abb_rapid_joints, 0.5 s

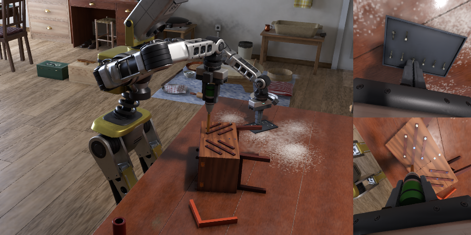R joints 118 17 -98 101 -63 86 -9, 368 -9 300, 0 0 -100, 100 0 0, 37. L joints 70 73 -96 79 -91 64 -23, 407 495 16, 0 0 -100, -48 -88 0, 2. Torso joints 394. Base. Camera 987 -1352 885, -45 79 -41, 86 50 2
T_ROB_R: MoveAbsJ [117.9,17.3,-97.9,101.4,-63.2,85.8,-8.8], vmax, fine, tool0;
T_ROB_R: g_MoveTo 36.6;
T_ROB_L: MoveAbsJ [70.1,73.4,-96.0,78.8,-91.1,64.3,-23.0], vmax, fine, tool0;
T_ROB_L: g_MoveTo 1.6;
Set_torso [393.8];
Set_base [0.0,0.0,0.0];

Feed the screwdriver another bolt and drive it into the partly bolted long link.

T_ROB_R: MoveAbsJ [117.2,17.5,-98.6,102.3,-64.2,84.8,-8.3], vmax, fine, tool0;
T_ROB_R: g_MoveTo 0.0;
T_ROB_L: MoveAbsJ [72.8,75.6,-94.4,83.1,-91.6,68.6,-23.0], vmax, fine, tool0;
T_ROB_L: g_MoveTo 0.4;
